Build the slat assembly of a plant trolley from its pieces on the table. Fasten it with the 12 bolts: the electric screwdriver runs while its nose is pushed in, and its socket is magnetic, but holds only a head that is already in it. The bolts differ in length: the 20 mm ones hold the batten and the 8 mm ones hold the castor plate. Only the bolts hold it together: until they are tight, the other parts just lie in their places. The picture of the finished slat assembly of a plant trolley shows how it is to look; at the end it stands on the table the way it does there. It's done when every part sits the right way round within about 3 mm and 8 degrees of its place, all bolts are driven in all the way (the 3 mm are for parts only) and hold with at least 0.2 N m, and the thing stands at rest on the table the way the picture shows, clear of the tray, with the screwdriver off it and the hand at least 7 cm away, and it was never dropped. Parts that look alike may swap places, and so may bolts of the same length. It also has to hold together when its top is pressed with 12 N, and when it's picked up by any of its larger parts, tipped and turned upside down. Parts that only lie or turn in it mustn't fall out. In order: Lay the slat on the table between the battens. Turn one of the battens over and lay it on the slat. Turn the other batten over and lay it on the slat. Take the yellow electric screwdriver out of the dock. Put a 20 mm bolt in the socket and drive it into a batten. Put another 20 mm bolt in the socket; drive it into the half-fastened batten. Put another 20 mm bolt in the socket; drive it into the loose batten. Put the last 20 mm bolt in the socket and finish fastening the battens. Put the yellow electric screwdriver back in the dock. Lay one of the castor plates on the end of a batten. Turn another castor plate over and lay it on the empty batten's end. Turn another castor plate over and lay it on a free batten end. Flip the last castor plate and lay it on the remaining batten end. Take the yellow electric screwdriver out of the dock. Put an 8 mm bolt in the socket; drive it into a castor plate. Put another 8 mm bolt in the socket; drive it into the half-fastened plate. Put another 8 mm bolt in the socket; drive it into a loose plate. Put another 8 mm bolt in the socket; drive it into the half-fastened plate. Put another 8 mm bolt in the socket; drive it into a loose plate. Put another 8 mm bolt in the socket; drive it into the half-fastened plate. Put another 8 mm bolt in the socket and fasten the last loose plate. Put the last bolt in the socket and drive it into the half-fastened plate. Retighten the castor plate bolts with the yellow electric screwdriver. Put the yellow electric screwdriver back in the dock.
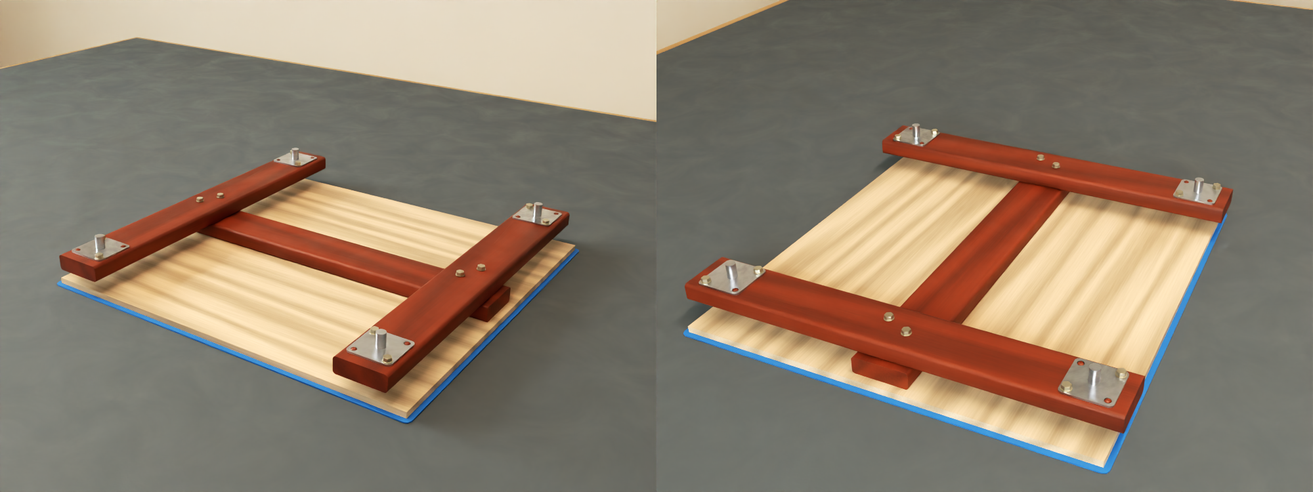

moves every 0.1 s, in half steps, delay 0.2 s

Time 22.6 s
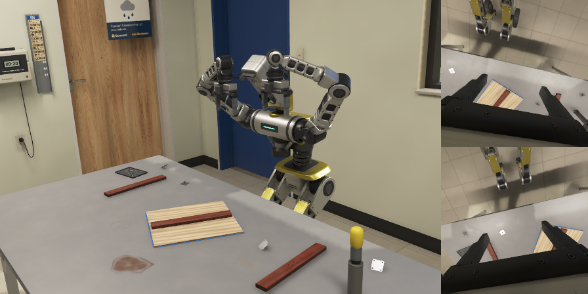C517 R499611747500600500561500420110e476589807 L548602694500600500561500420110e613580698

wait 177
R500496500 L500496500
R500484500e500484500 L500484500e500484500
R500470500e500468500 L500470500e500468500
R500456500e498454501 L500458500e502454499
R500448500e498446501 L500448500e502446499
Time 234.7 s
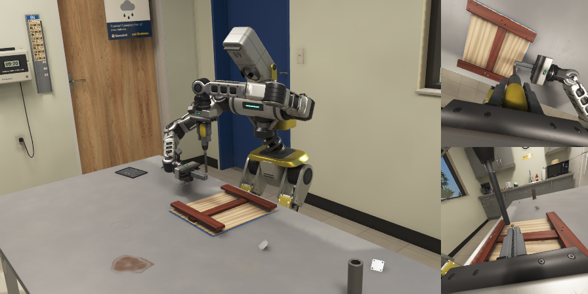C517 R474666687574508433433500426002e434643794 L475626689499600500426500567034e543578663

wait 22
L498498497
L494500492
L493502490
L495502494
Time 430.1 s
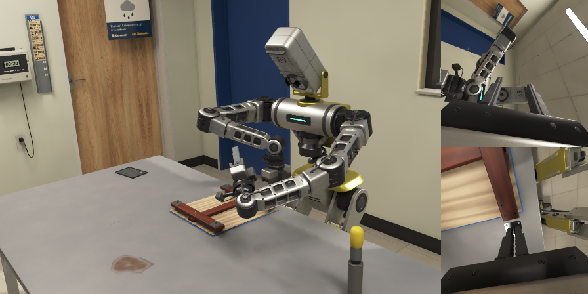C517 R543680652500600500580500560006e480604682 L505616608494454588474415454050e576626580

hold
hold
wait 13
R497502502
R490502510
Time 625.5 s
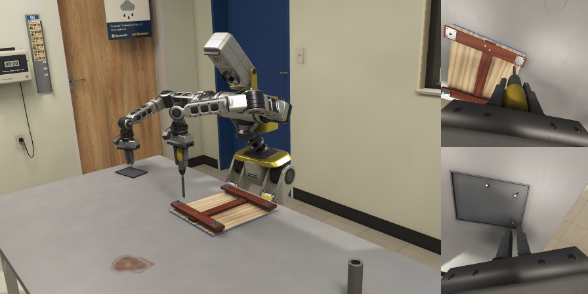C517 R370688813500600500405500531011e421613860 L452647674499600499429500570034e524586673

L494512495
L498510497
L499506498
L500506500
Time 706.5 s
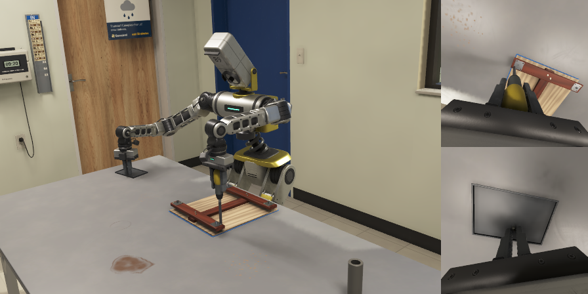C517 R372693789500600500596500471010e421648841 L488652620500600500429500570034e546595663

R499500496500488500500
R500502497500492500500 L500510497
R500506497
R502506499
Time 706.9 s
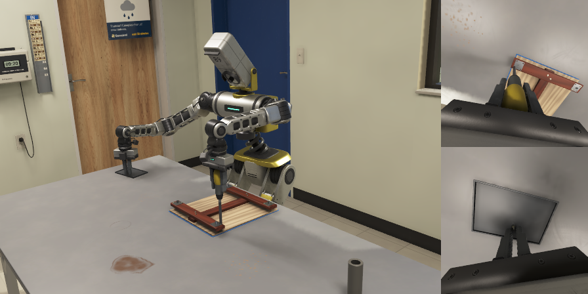C517 R372693788500600500597500477010e420647840 L488652620499600499429500570034e547595663

hold
R502504499500500500496 L499510498
hold
hold
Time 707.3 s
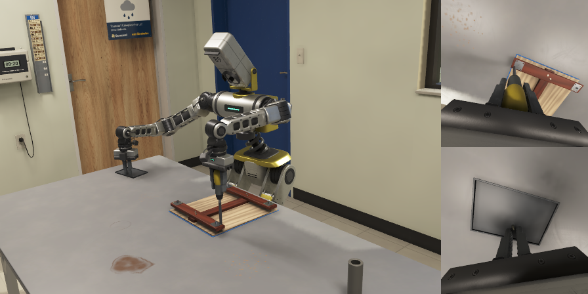C517 R372693788500600500598500478010e420648841 L488653620499600500429500570034e546595663

hold
hold
hold
R500504500502500499495
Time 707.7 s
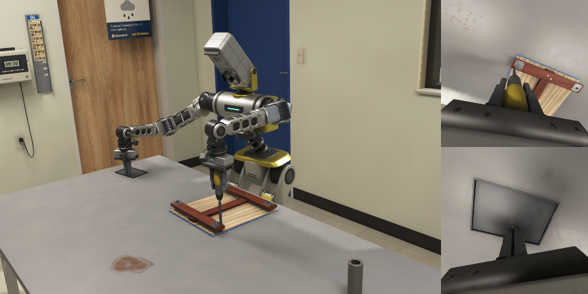C517 R372693788500600500598500478003e420648841 L488653620500600499429500570034e546596663

hold
hold
hold
hold
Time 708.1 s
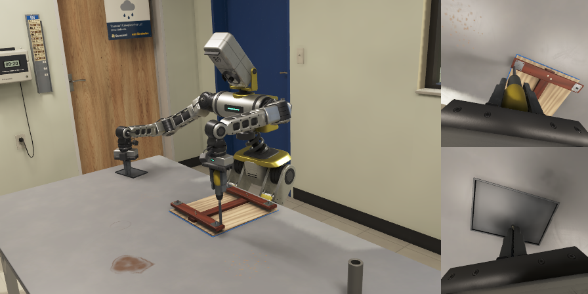C517 R372693788500600500598500478002e420648840 L488653620500600499429500570034e546596663

hold
hold
hold
hold
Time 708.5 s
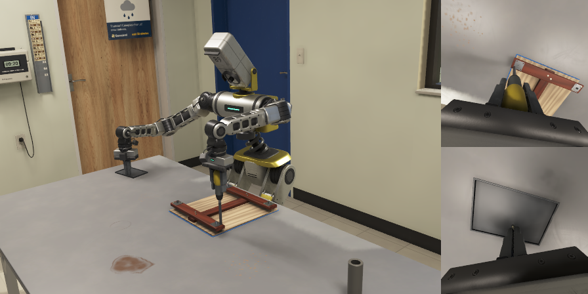C517 R372693788500600500598500478002e420648840 L488653620500600499429500570034e546596663

hold
hold
hold
hold
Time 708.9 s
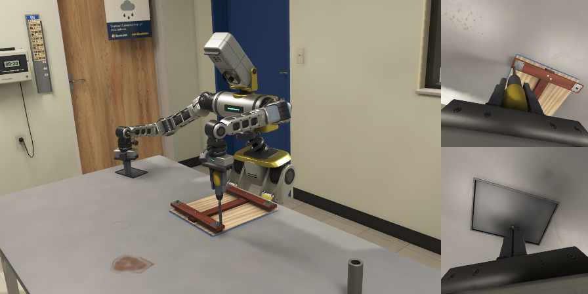C517 R372693788500600500598500478002e420648840 L488653620500600499429500570034e546596663

hold
hold
hold
hold
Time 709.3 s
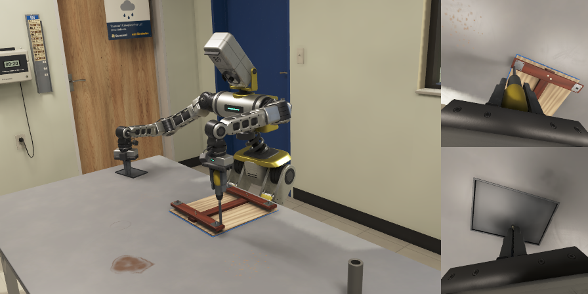C517 R372693788500600500598500478002e420648840 L488653620500600499429500570034e546596663

hold
hold
R500496500 L502504499
R500482500 L502498499
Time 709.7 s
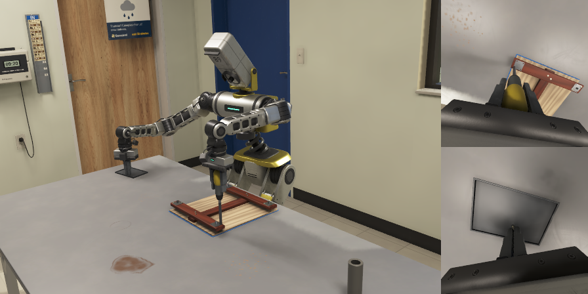C517 R372693788500600500598500478002e420648840 L488653620500600499429500570034e546596663

R505468494496492498500 L500492497
R517460483494476495500e496496498 L499490498
R531464468489456491500 L500482500
R546476451482432489500e493488497 L498472501
